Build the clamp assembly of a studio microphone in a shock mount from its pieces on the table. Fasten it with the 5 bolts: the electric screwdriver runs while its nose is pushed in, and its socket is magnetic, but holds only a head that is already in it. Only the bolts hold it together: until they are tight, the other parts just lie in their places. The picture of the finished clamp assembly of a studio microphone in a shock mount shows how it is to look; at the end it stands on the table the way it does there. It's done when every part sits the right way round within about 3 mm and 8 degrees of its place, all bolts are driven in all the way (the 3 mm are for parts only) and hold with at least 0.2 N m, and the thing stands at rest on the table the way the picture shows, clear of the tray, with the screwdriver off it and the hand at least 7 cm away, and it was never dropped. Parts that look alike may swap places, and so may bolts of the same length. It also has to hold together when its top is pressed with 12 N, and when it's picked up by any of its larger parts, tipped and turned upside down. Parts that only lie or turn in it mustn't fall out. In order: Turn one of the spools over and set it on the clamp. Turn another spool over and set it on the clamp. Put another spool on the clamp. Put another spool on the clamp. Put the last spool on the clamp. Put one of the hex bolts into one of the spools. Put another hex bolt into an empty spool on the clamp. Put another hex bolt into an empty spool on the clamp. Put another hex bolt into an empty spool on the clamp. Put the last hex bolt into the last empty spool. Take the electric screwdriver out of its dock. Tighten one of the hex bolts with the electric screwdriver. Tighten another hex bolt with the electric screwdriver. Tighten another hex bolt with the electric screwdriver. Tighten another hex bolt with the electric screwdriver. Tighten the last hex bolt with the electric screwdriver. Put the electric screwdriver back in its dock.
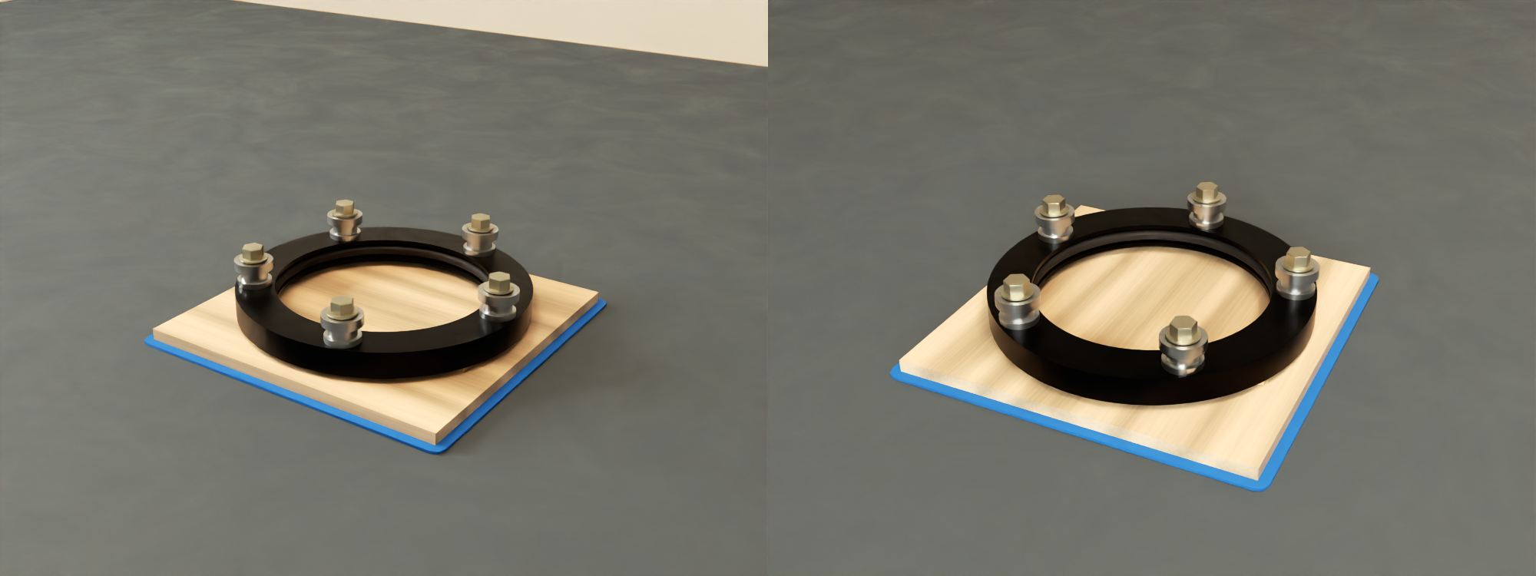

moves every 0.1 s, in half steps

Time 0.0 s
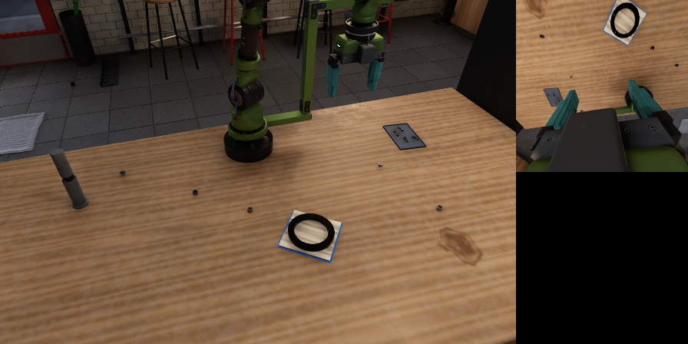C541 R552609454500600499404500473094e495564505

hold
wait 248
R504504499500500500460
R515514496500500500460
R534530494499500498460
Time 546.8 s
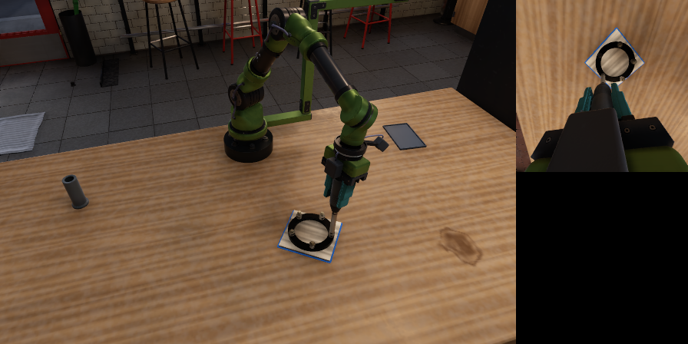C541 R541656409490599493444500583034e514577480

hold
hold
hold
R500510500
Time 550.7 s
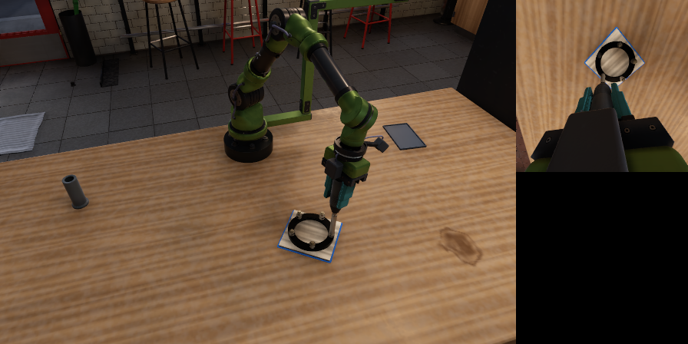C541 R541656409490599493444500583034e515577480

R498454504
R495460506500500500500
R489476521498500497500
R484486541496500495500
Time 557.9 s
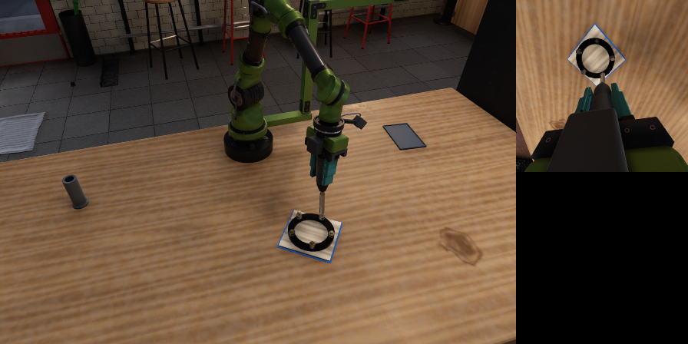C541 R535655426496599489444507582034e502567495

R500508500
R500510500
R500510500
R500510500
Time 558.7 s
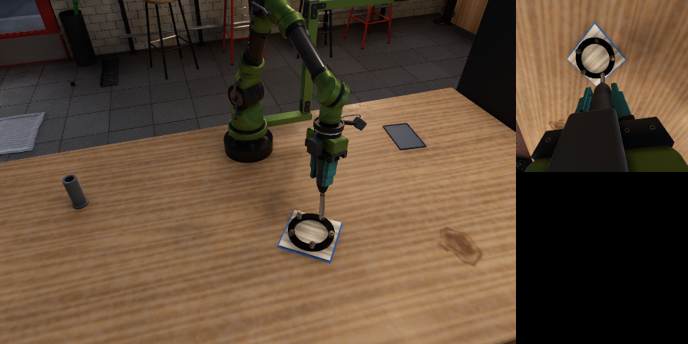C541 R535656426496599488444508582034e503567495

hold
hold
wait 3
R500500500501500502500
R502504499502500503500
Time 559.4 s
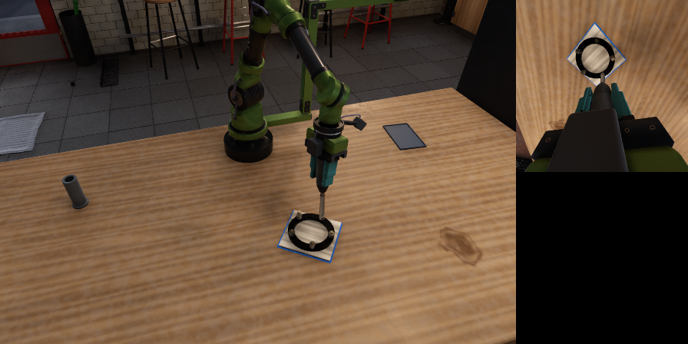C541 R535656426496599489444507582034e503567495

R505506496504500505500
R506506495505500506500
R506508495505500506500
R506508495503500508500
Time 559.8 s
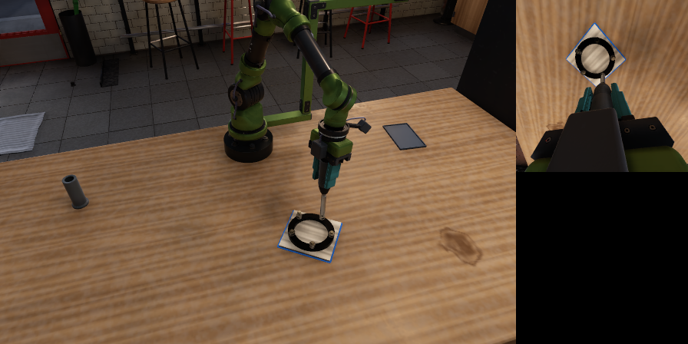C541 R536656425492599492444503583034e505569492

R506508495503500508500
R505508496
R502508499
R500510500
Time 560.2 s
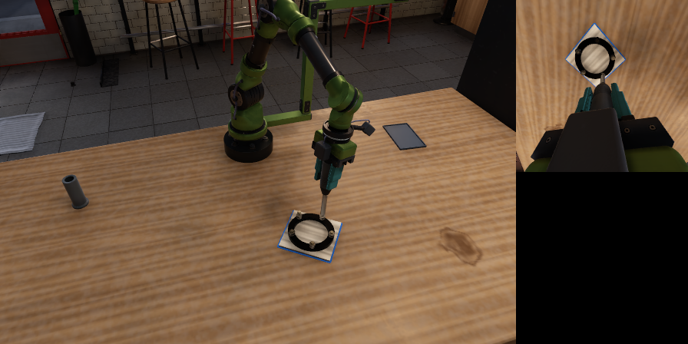C541 R537656424490599493444500583034e508570491

hold
hold
hold
hold
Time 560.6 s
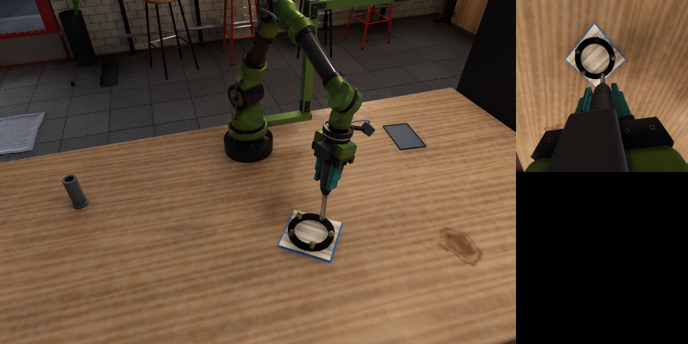C541 R537657424490599493444500583034e508570491

R500508500
hold
R500508500
hold
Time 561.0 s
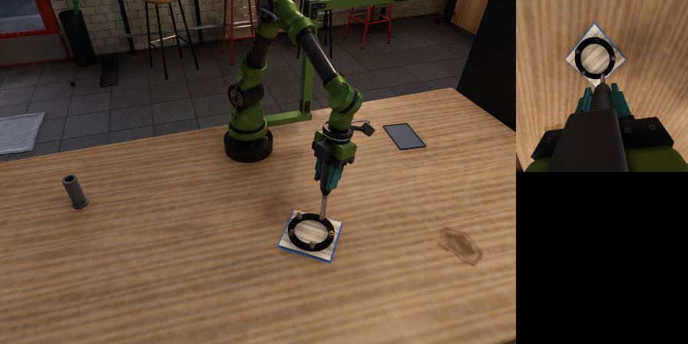C541 R537657424490599493444500583034e508570490

R500508500
hold
R500510500
hold
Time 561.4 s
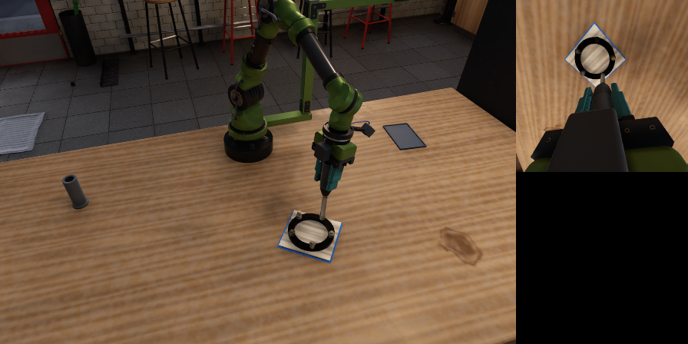C541 R537657424490599493444500583034e508570490

hold
hold
hold
R500508500
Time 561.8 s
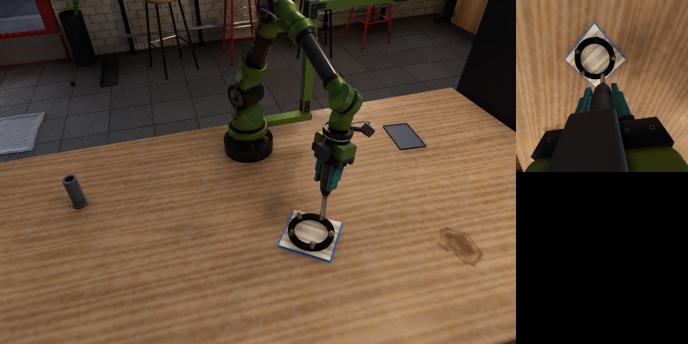C541 R537657424490599493444500583034e508570490

R500510500
hold
hold
hold
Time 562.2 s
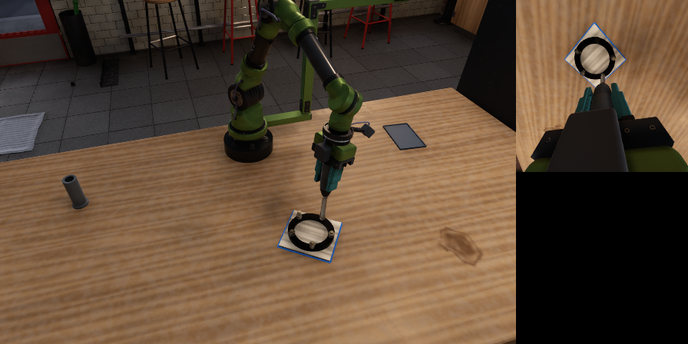C541 R537658424490599493444500583034e508570490

R500510500
hold
hold
hold
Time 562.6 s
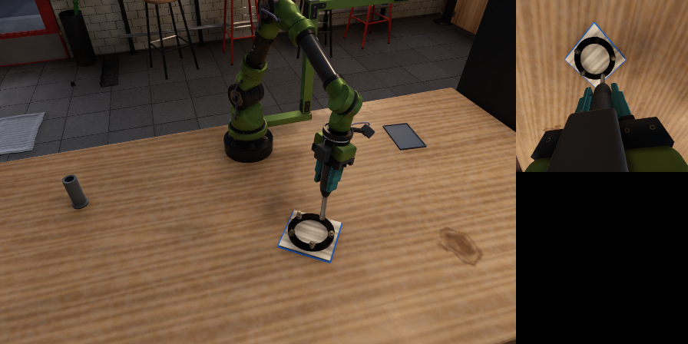C541 R537658424490599493444500583034e508570490

hold
R500510500
hold
hold
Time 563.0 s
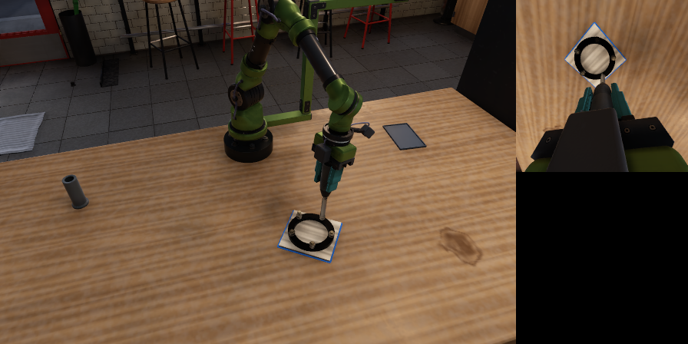C541 R537658424490599493444500583034e508570490

hold
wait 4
Re491500492
hold
R497508500500500500500
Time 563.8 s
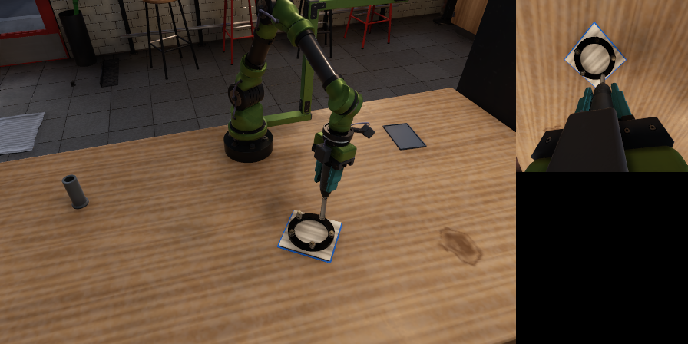C541 R537658424490599493444500583034e507570489

R500506500
R500484500
R500462500
R496458501
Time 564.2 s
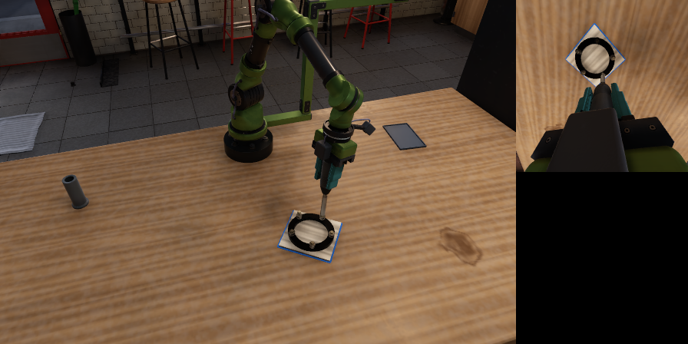C541 R537655424489599493444500583034e506569490

R493466501
R478480504496500501500
R460488511493500501500
R445492515493500501500
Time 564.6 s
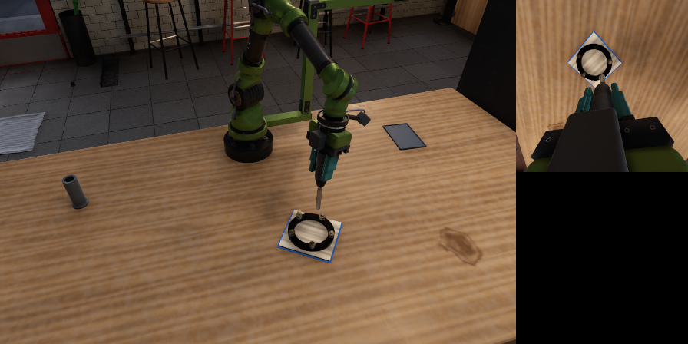C541 R532650426489599491444502583034e502567494

R440494514494500499500
R450494511496500501500
R468494507
R485496504
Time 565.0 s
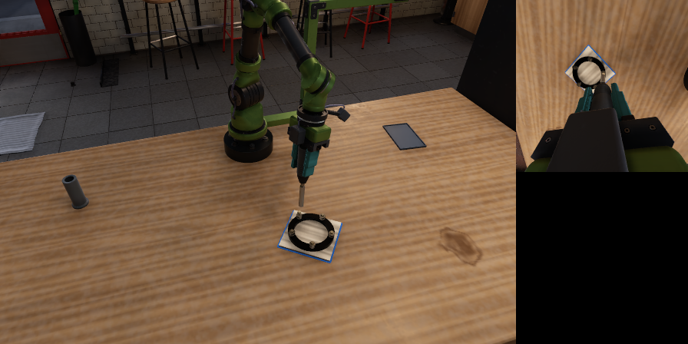C541 R522649428489599487444504583034e495565500

R496498501500500500500
hold
hold
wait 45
R500500500
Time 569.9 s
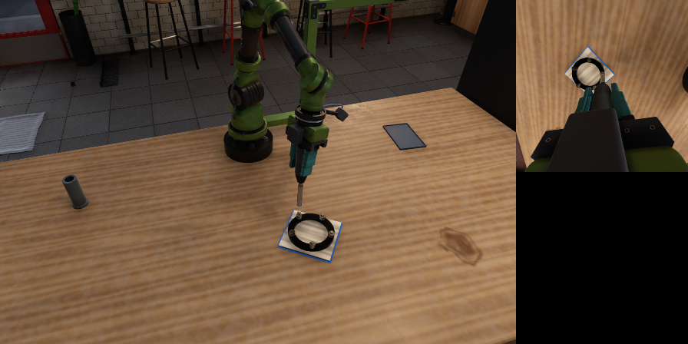C541 R521649428489599487444504583034e495565500

R501506502
R501512502
R502516499
R500516497
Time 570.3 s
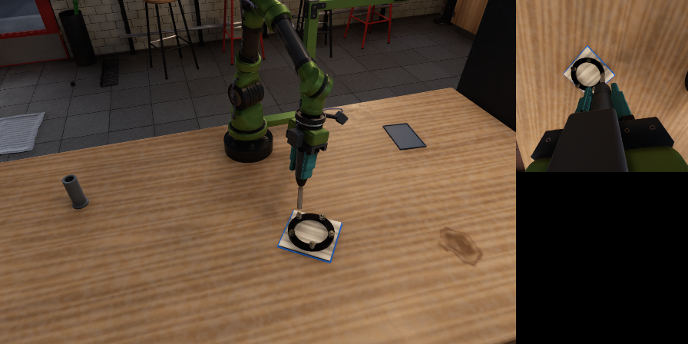C541 R521652428489599487444504582034e496565500

R500514500
R500510500
R500506500
R500504500
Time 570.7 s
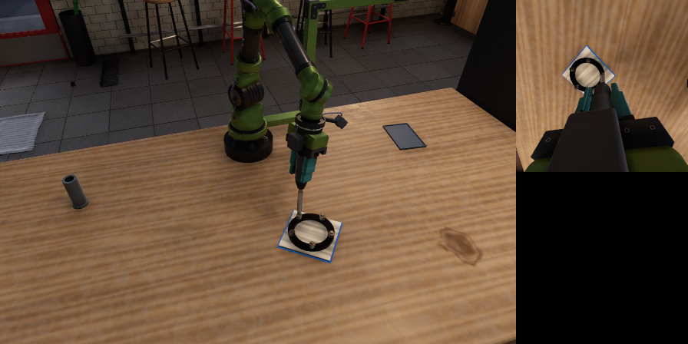C541 R521654428489599487444504582034e497565499

R500504500
R500504500
R500506500
R498508501
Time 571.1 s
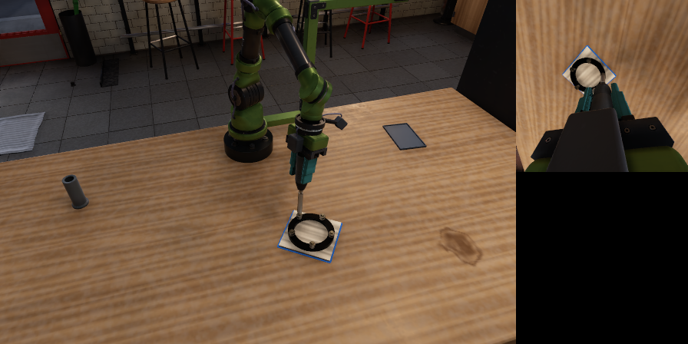C541 R522655428489598486444505582034e497565499

R500510503
R500510503
R500510503
hold
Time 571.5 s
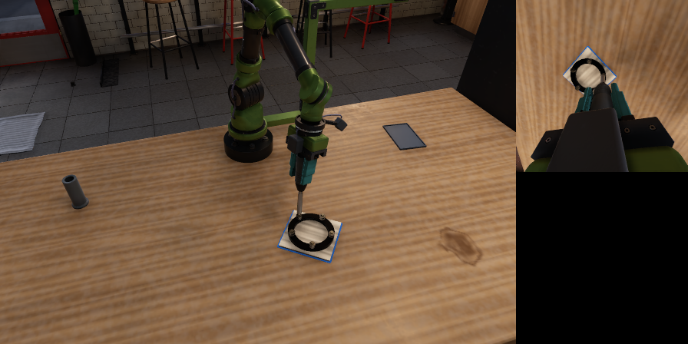C541 R521655427489598485444506582034e497565498

R499506506
R499502506
hold
hold
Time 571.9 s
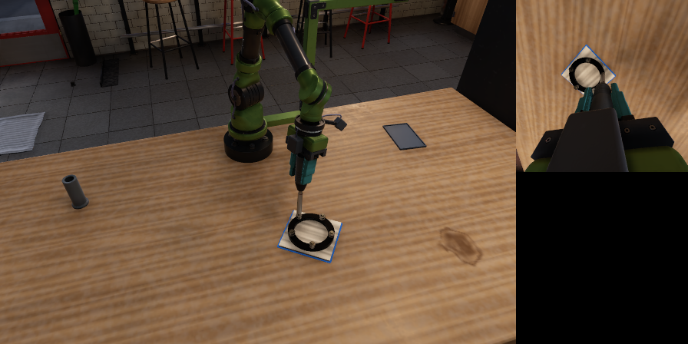C541 R521656428490599487444505582034e497565498

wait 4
R499500498
R499502496503500500500
R498504491506500501500
R497506490507500499500
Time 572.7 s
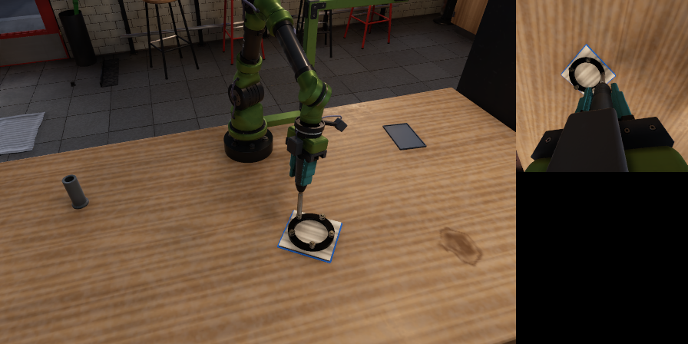C541 R522656427490599489444504582034e497566497

R499506488508500501500
R498506491
hold
R499506498
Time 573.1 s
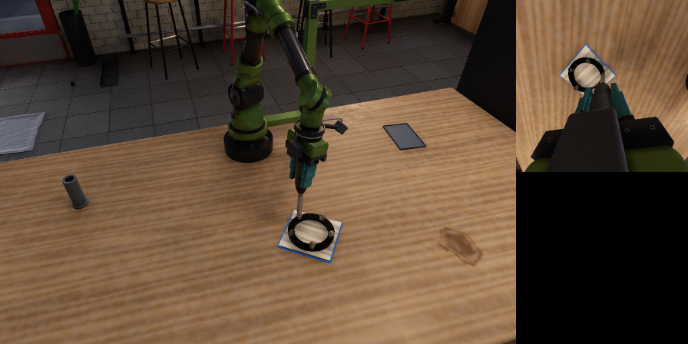C541 R521656426491599493444500583034e499567494

hold
R499506498
hold
hold
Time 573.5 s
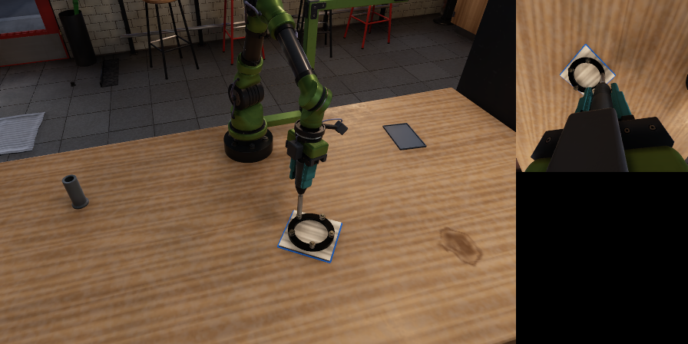C541 R521656426490599493444500583034e499567494

hold
R497506500
hold
R499506498
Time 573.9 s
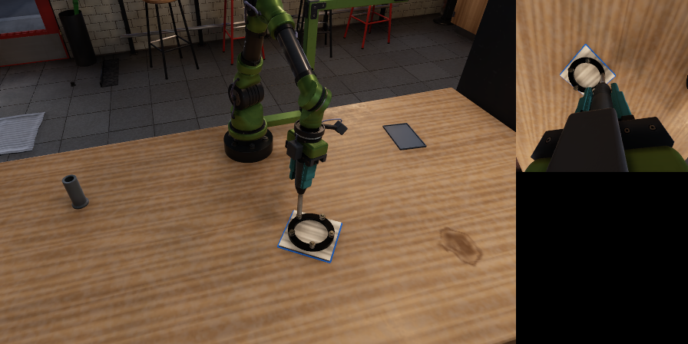C541 R521656426491599493444500583034e499567494

R499506498500500503500
hold
R497506500
R497508500
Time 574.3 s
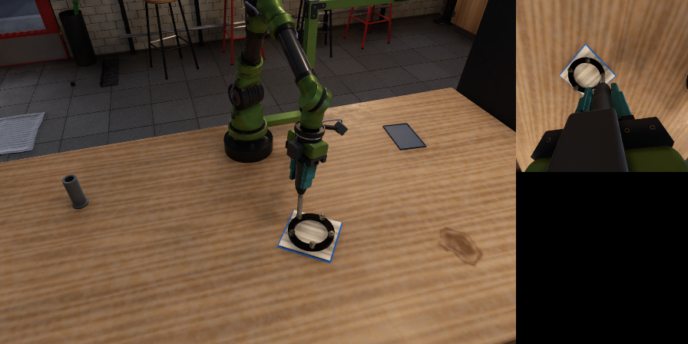C541 R521657426491599494444500583034e499567494

hold
hold
hold
R499508498
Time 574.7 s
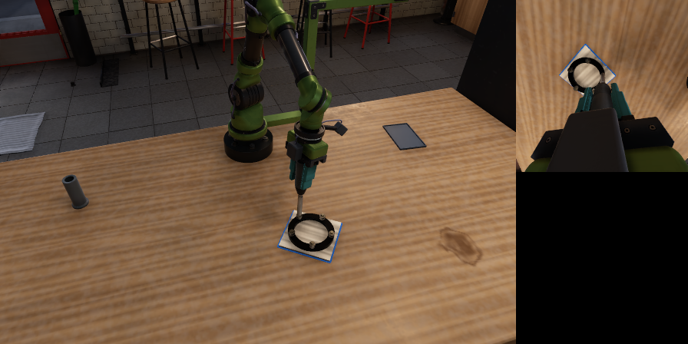C541 R521657426491599494444500583034e499567494

hold
hold
hold
R497508500
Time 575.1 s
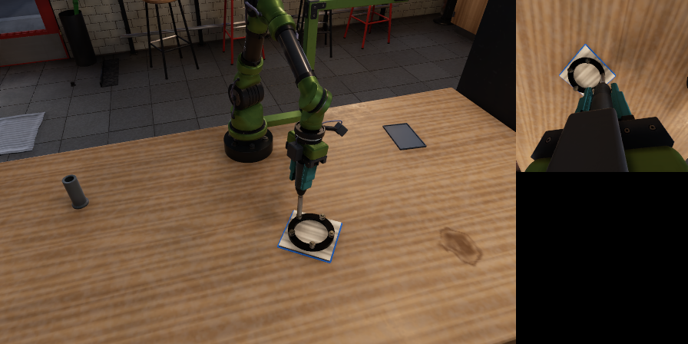C541 R521657426490599494444500583034e499567494

hold
hold
hold
hold
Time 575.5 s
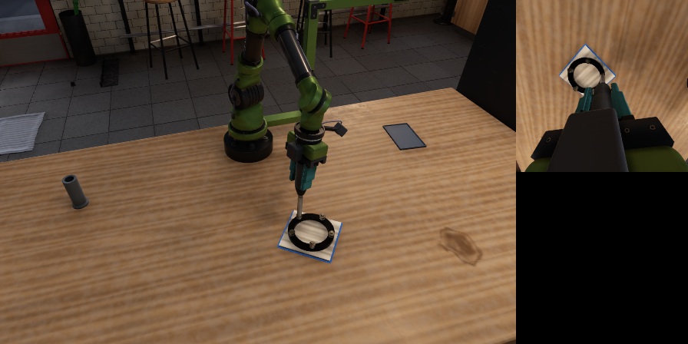C541 R521658426491599494444500583034e499567494

R497508500
hold
hold
hold
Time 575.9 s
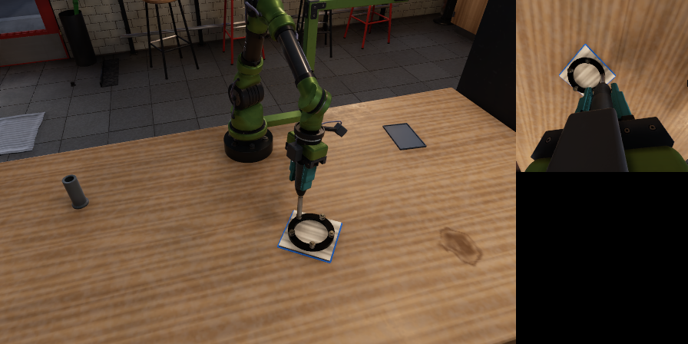C541 R521658426491599493443500582034e499567494

hold
R497508500
hold
hold
hold
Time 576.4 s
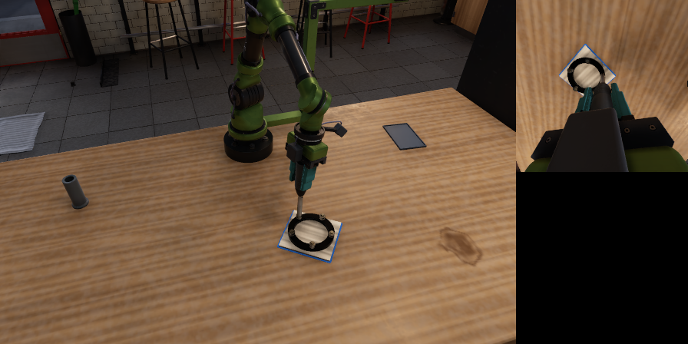C541 R521658426491599494444500583034e500567493

Re492500493
hold
hold
hold
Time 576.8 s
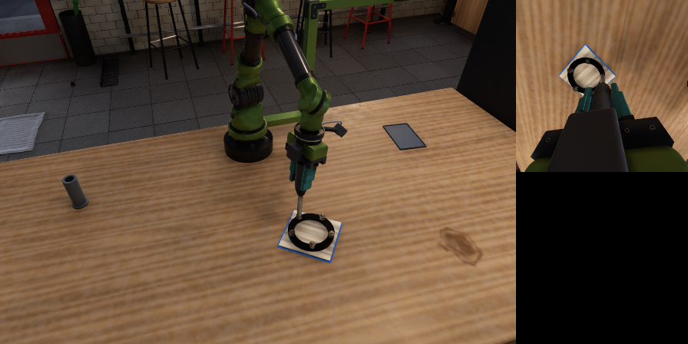C541 R521658426491599494444500583034e498567493

hold
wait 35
R497504500
R498484501
R498460501
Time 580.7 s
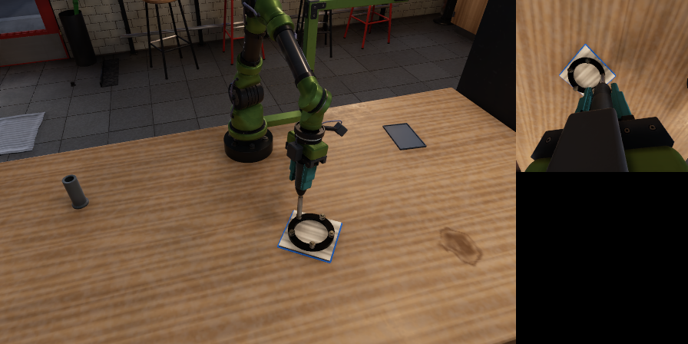C541 R521657426491599494444500583034e498567493

R497460500
R500474497
R502488499
hold
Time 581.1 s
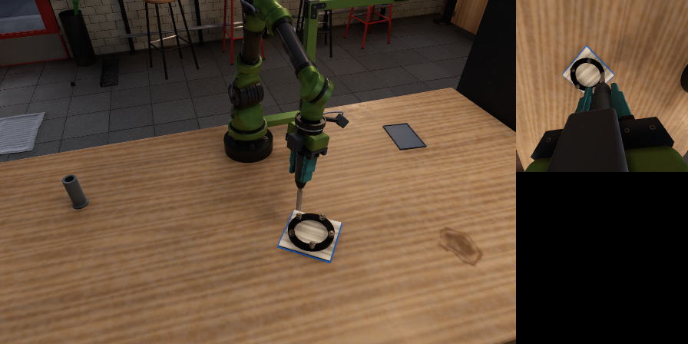C541 R521651426489599493444500583034e497566495

hold
hold
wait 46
R496488498
R490474497
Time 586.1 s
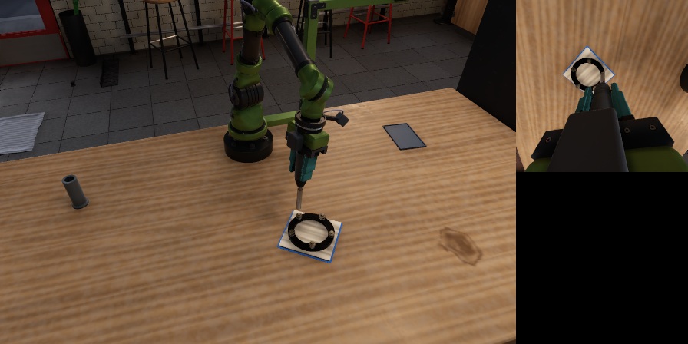C541 R521650425489599493444500583034e497566495

R469464493500502500500
R440460488500504500500
R416466484500508500500
R404474481500510500500
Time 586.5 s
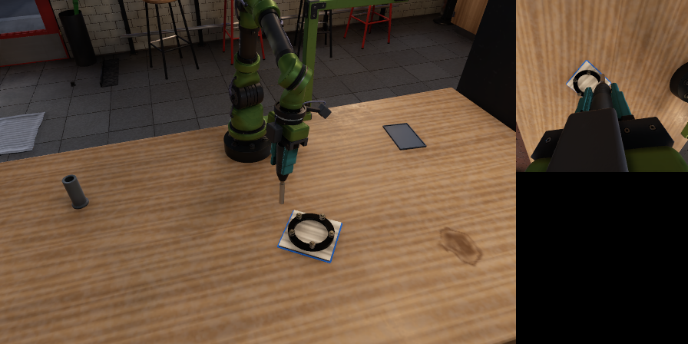C541 R507642423489599493447500585034e493565498

R399482485500510500500
R397484489500510500500
R396486490500510500500
R393486490500510500500
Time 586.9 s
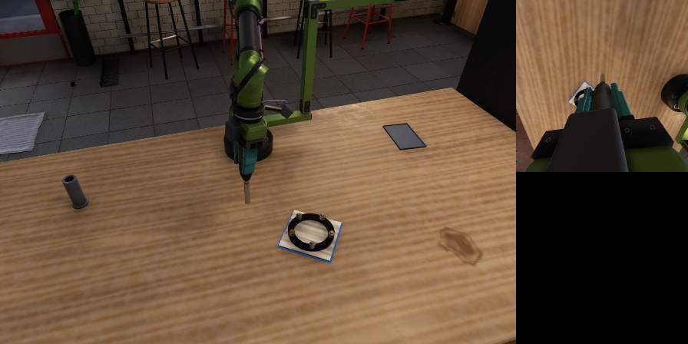C541 R487639420489599494453500588034e489564499

R393486490501510502500
R394488491501510502500
R397490494500510500500
R396490500498510501500
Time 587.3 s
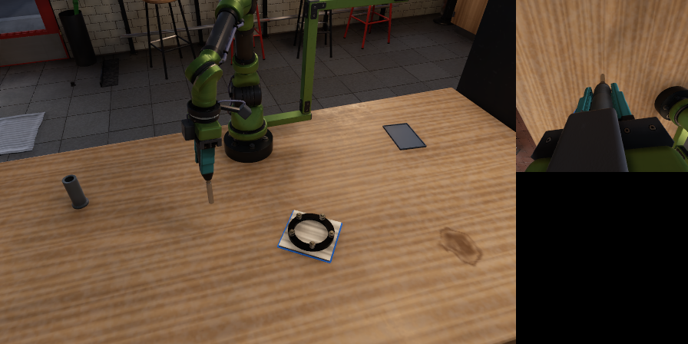C541 R464637419489599496460499592034e487565495

R394490504498510501500
R392490505500510500500
R392490508500510500500
R395490511500510500500
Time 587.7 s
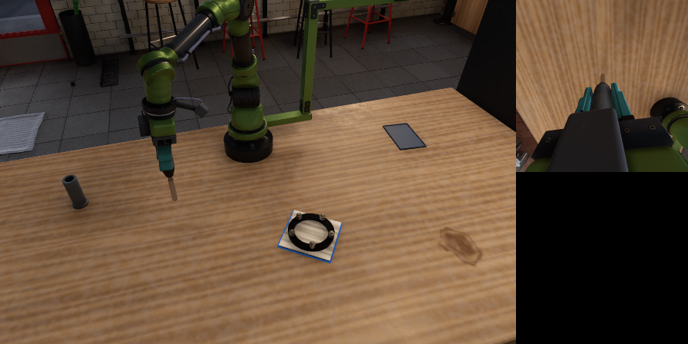C541 R438635420489599497468500595034e483567490

R398490516500512500500
R401492519500512500500
R402492523500510503500
R403492525500510503500
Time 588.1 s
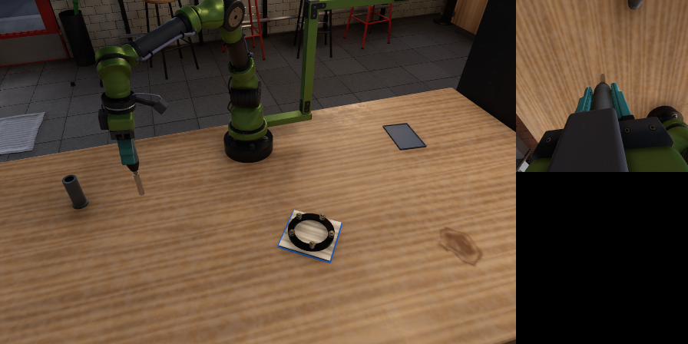C541 R416633425488599498476499597034e477570483

R404490529500510500500
R403488535500510500500
R403486538500510500500
R403488538500510500500
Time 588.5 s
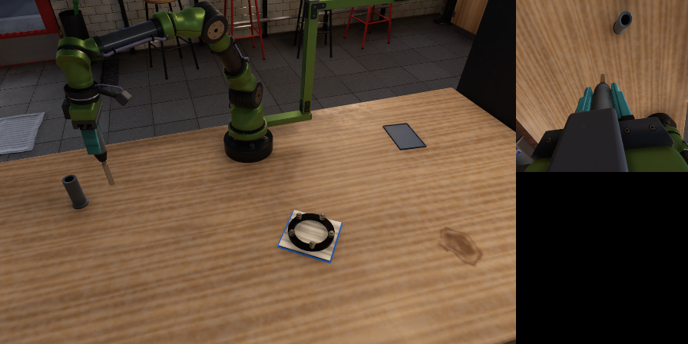C541 R398631431489599499482499598034e467574478

R402492541498510501500
R401496542498510501500
R402500543500510500500
R404504542500510500500e424552491
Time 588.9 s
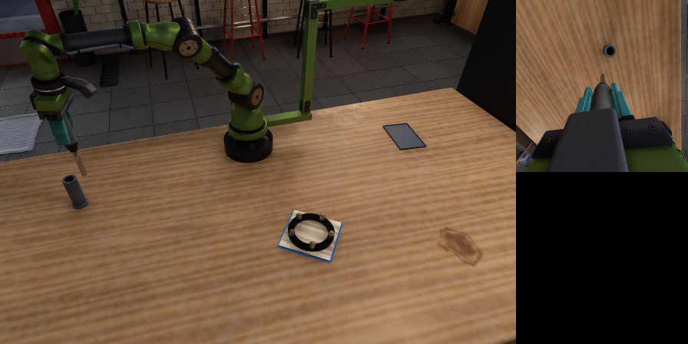C541 R377631440490599499490500599034e452582475

R414510539500508503500e433556489
R427518534501506502500
R450528524e461540492
R474538512
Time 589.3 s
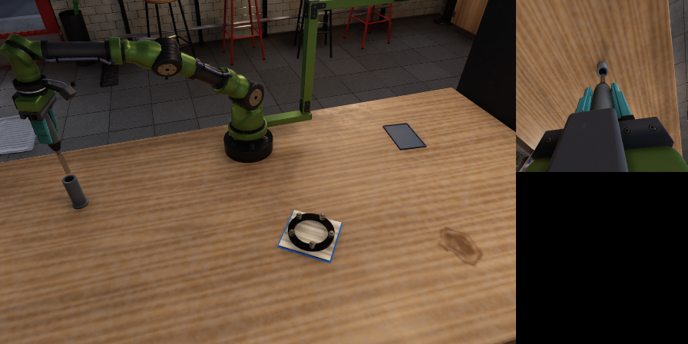C541 R360636448489599500495499600034e439594473

R491546502e510512477
R497554500
R500560500
R503560500
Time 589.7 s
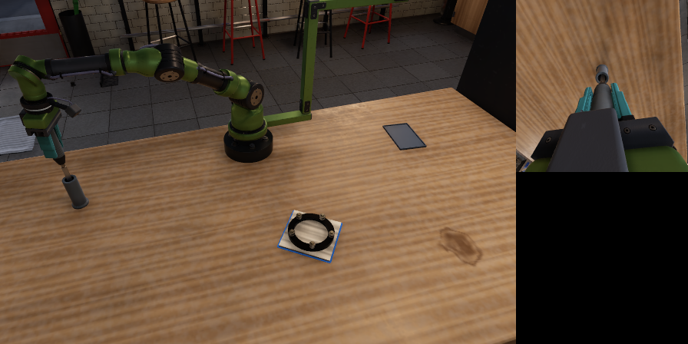C541 R360648448489599500495499600034e440596469

R502552499
R502542499
R500530500
R500518500498500501500
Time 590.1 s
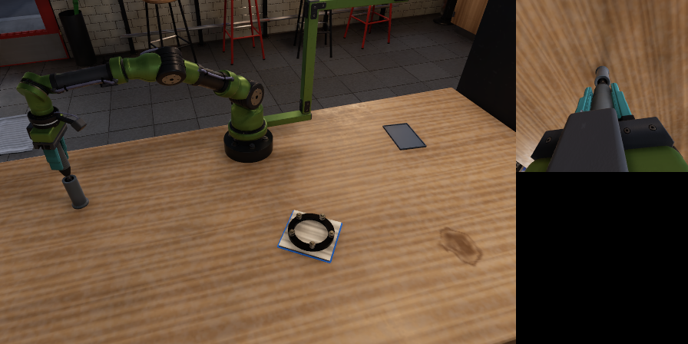C541 R360657448489599500494499600034e441597467

R500508500
hold
hold
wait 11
R500500500
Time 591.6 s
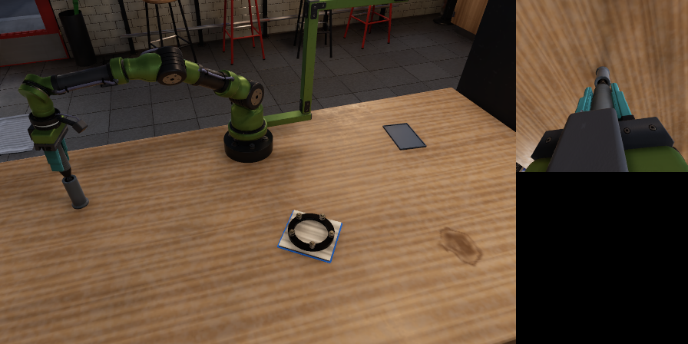C541 R360658448489599499494500600034e442597467

R502506499
R500514497
R499518498
R500518500
